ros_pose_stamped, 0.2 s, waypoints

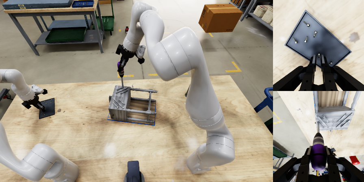R 514 40 314, 10 38 -92, -97 26 0, 33. L 452 600 28, 0 0 -100, -55 -83 0, 12. Camera -84 -5 821, 63 -4 -77, -7 -100 0
right_pose: {position: {x: 0.5139, y: 0.0398, z: 0.3139}, orientation: {x: -0.598, y: 0.777, z: 0.122, w: 0.156}}
right_gripper: {position: 0.0330}
left_pose: {position: {x: 0.4523, y: 0.6001, z: 0.0282}, orientation: {x: -0.957, y: 0.290, z: 0.000, w: 0.000}}
left_gripper: {position: 0.0124}

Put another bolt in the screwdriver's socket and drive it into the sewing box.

right_pose: {position: {x: 0.5137, y: 0.0400, z: 0.3085}, orientation: {x: -0.598, y: 0.777, z: 0.121, w: 0.155}}
right_gripper: {position: 0.0218}
left_pose: {position: {x: 0.4521, y: 0.6002, z: 0.0268}, orientation: {x: -0.958, y: 0.288, z: 0.000, w: -0.001}}
left_gripper: {position: 0.0025}
